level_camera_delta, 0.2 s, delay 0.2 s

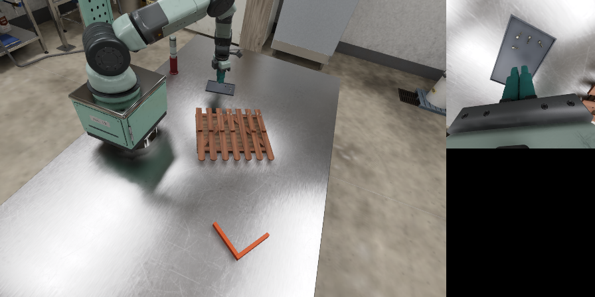R 73 717 1084, 6 100 3, 47 0 -88, 6. Camera 773, 9 75 65, 99 -12 0

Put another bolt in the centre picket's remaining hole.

R545469468509525477494
